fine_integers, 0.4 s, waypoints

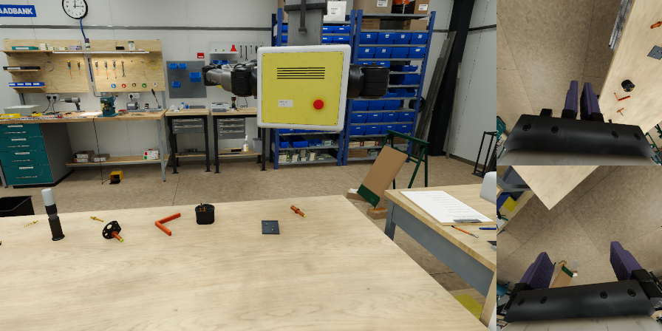R 516 40 605, 0 0 -100, 0 100 0, 94. L 599 330 537, 0 0 -100, -94 -34 0, 9. Base. Camera -1090 -121 689, 91 27 -32, 29 -96 -1
51619,4023,60494,-7,-31408,9,9400,59861,32966,53722,25665,-18070,42,862,0,0,0

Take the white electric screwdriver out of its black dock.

51610,4021,60502,-9,-31427,-15,9400,59875,32966,53735,25659,-18067,9,931,1398,640,2598
